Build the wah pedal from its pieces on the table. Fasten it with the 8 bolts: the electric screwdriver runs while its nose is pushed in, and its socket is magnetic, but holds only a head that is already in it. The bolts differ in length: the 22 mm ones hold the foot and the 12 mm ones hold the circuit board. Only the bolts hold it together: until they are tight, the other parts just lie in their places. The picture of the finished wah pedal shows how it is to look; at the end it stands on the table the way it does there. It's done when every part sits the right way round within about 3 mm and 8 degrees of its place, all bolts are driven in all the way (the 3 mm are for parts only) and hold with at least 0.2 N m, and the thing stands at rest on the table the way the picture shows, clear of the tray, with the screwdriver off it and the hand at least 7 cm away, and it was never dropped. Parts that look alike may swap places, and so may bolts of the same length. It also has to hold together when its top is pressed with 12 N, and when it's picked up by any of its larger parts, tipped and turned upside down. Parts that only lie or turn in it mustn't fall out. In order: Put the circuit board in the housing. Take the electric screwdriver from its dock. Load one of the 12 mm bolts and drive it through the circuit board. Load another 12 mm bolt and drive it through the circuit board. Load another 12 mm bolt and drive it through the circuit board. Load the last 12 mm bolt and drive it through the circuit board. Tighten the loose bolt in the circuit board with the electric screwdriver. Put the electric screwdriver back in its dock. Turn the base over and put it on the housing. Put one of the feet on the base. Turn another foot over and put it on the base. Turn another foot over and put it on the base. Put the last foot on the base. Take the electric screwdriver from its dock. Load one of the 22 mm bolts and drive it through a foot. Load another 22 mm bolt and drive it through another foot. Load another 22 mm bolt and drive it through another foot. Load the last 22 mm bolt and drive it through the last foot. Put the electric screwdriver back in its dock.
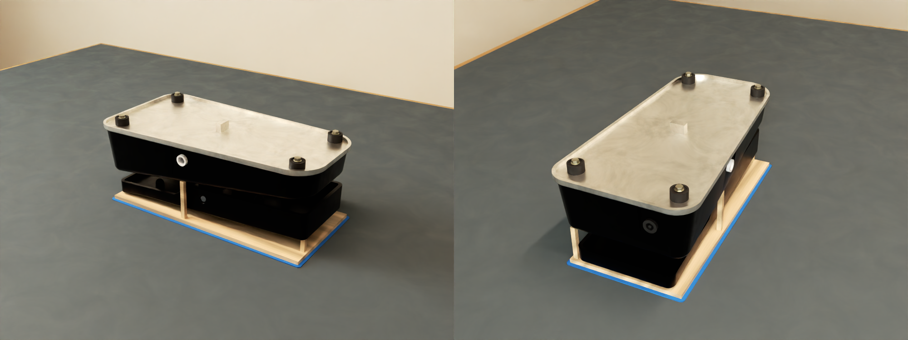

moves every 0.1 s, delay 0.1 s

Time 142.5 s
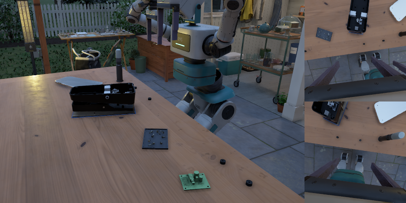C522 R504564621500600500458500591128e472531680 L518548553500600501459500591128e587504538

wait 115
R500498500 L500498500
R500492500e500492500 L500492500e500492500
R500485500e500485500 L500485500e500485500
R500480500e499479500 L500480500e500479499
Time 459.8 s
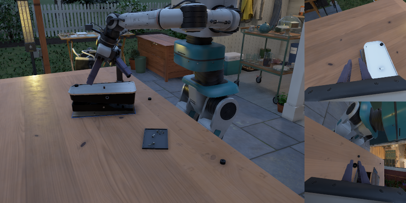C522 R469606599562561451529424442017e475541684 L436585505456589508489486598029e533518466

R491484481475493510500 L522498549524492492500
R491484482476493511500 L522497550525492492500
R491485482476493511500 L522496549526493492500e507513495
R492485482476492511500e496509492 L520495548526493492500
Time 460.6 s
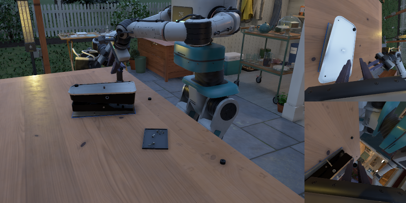C522 R461592583561535429562423514017e474549679 L453582547468572561459431560035e537530462

R497488486479492513500 L511494537524494492500
R497488487481493512500 L508495532521494493500
R498489489484494510500 L506497527519495494500
R498492492488495508500 L504499519514496495500
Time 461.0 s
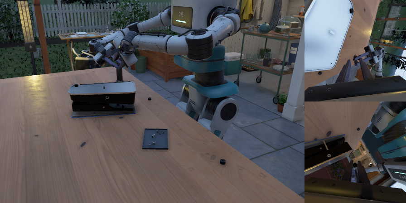C522 R459587576563525427571445543017e472553673 L458579563468551580445421529035e539541462

R499496496493497504500 L501500509507498497500
L500500503
hold
L500500500500500501500
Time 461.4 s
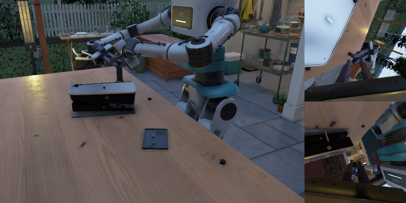C522 R459585574565520427573456553017e471555670 L459579568468542585440421516035e540546463

hold
hold
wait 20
L500500501
L500502502
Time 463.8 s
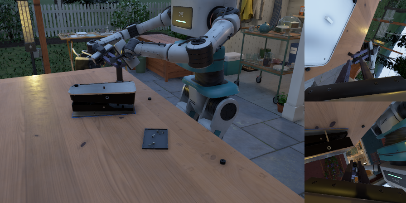C522 R459585574565521427573456553017e471555670 L459579568467542585441421516035e540547463

L500503505
L499504507
L498505509
L498505508
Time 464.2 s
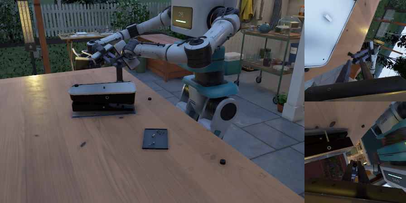C522 R459585574565521427573456553017e471555670 L459580570467542585441421516035e539547464

L498504507
L498503506
L499502504
hold
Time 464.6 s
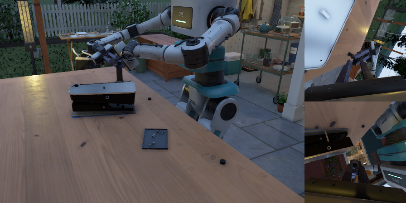C522 R459585574565521427573456553017e471555670 L458582573467542585441421516035e536548466

L500500500
L500500500500500499465
hold
hold
hold
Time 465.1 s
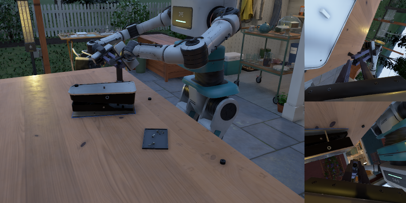C522 R459585574565521427573456553017e471555670 L458582573468542585440422516020e536548466

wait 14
R500500500500500500515
R500500500500500500513
hold
hold
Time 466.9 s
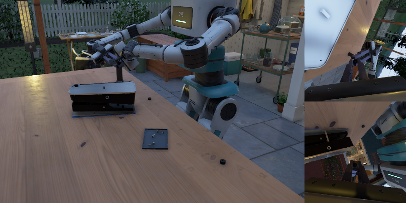C522 R459585574565521427573456553019e471555670 L458582573468542585440422516017e536548466

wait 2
R500500501
R499499502
R497499504
R495498506
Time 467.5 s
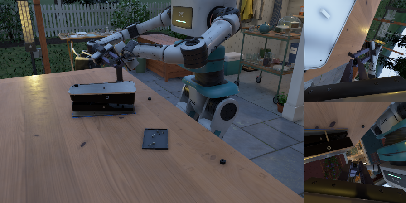C522 R459585575565521427573456553030e471555670 L458582573468542585440422516017e536548466

R493498510
R491498516501501499500 L501500498499500500500
R490498520 L502500495496500499500
R489498522 L503502491493500498500
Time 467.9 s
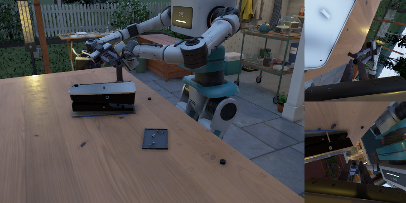C522 R455584580565521427573455551030e472554672 L458582573468543584440422517017e536546466

R488499522 L505505486489500496500
R488500523500499501500 L507507481485501494500e495467497
R491500519 L509508476481501492500
R496500509 L511509471477500491500
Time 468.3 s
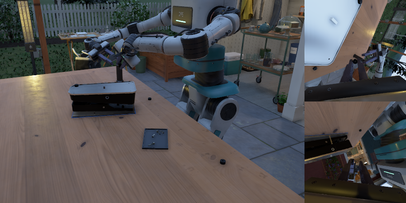C522 R450583590565521427573455552030e472552672 L461584566472560575435430531017e534533465

L513511466475499490500
L515510461475499490500
L516510459474500489500e492467509
L517510459474500489500
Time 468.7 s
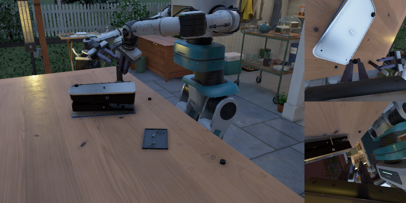C522 R450583591565521427573455552030e472552672 L466588553480583552427452549017e532522466

R500500501499500500500 L515510461475500489500
L513512465477500491500
R500500500 L510513471481501492500
L508513479485501494500e489491514
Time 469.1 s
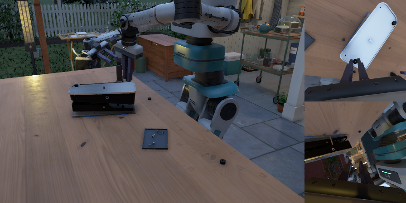C522 R450583592565521427573456553030e472552673 L472593536494598518423484561017e528512471

Re499497500 L506513486490500496500
L503513493494500498500
L502511497
hold
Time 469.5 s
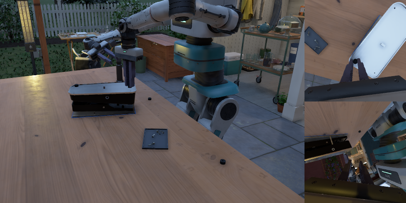C522 R450583591565521427573456552030e471551673 L475600529500600501422500563017e524510476

L500501500500500500500
hold
hold
hold
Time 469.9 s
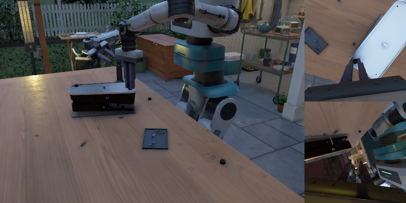C522 R450583591565521427573456552030e471552673 L475600529500600501422500563017e524510476

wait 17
L500501501
L501502501500500501500
L501504500500500502500
L501505500500500502500
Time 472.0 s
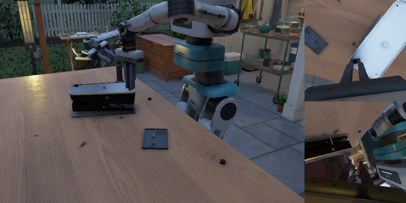C522 R450583591565521427573456552030e471552673 L475601529499600501422499563017e524511475

L501504500
L501503500
hold
hold
hold
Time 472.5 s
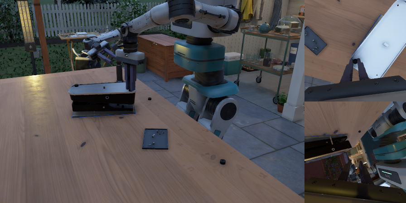C522 R450583591565521427573456552030e471552673 L475602529498600501422498563017e524511475

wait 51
L500502500499500500517
hold
L500502500500500500500
hold
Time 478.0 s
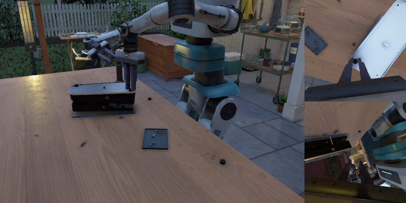C522 R450583591565521427573456552030e471552673 L475603529498600500422498563034e524511475

hold
R500500500 L500498500
L500496499
L500493500500501500500
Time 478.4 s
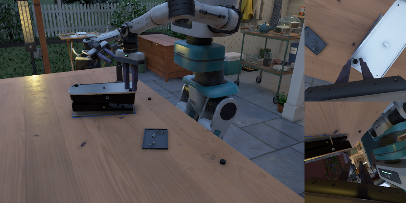C522 R450583591565521427573456552030e471552672 L475602529498600500422498563034e524511475

L501491501500502500500
L503489504500505501500
L506487508500509502500
L508489514500514503500
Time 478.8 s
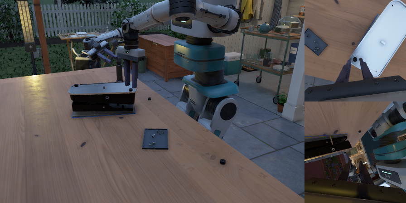C522 R450583591565521427573456552030e471552672 L477597531496600501428497569034e525509475

L509493518501518504500
L511498523502522505500
L513503527502525507500e500499500
L515507530503527508500
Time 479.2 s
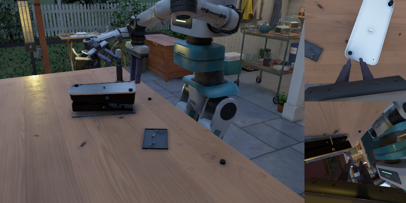C522 R450583591565521427573456552030e471552672 L481596539490599504449491586034e526508474

L516510530503527509500
L515513529504526511500
L514515529504525512500
L513517528503525513500
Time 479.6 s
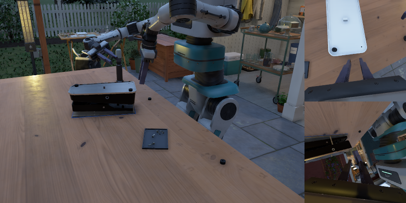C522 R450583591565521427573456553030e471552672 L487601552479597515489482598034e525511474

L512518528503525514500e496516501
L512519525504524514500
L511519521503524514500
L509520517502524515500
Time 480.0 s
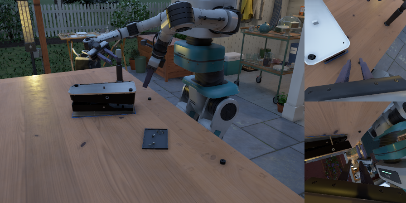C522 R450583591565521427573456552030e471552673 L493609563467590529529480593034e523518474

L507521515502523516500
L506521513501522516500e506528495
L504521511500520515500
L502519509500518514500
